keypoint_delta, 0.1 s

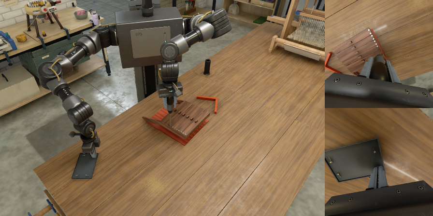R -371 992 776, 0 100 0, 2 0 100, 2. L 17 789 910, 0 100 0, -98 0 -17, 35. Base. Camera 1008, -2 66 75, 100 3 0

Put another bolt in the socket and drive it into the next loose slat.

R503486500499501505499501496 L500505500510499501490499498 B500500500
